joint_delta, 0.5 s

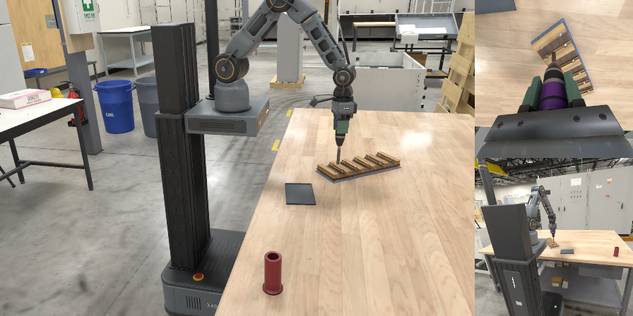R joints 10 34 111 0 35 -25, 482 -78 186, 0 0 -100, -26 97 0, 36. Torso joints 584. Base. Camera 436 -1423 616, -23 90 -38, 97 24 -3

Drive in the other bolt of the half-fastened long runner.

R476476548501476523490 B500500500
